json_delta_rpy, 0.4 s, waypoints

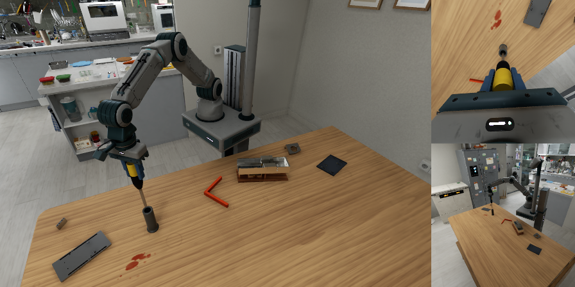R 606 289 303, -1 0 -100, 50 -87 -1, 34. Base. Camera 744 870 811, -52 -62 -59, -76 65 -2

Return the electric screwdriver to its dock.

{"arm": {"position": {"x": -2.9, "y": -0.3, "z": -15.4}, "grip": 0.22}}
